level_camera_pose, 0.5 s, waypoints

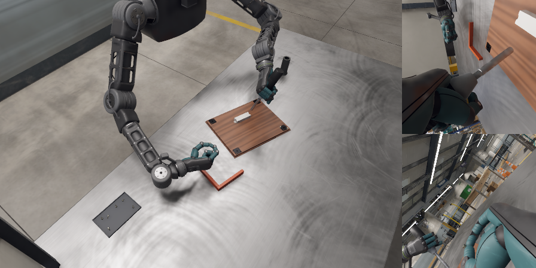R 38 835 659, 43 -4 90, 90 -2 -43, 0, tips 18 39 106, 20 52 107, 7 45 63, -10 43 56. L 309 795 849, 65 49 -57, 69 -9 71, 0, tips 37 -64 102, 20 -34 73, 6 -34 72, -9 -30 68. Base. Camera 962, 0 76 65, 100 0 0
R510709415543496590590498457000t500500500i500500500m500500500r500500500 L577699462565549443569491571000t500500500i500500500m500500500r500500500 B500500500

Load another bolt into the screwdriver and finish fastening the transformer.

R534703433542480588590498456000t501504498i500496498m500500501r500499501 L573677451579537452558478578000t498490494i501491482m500491480r500488479
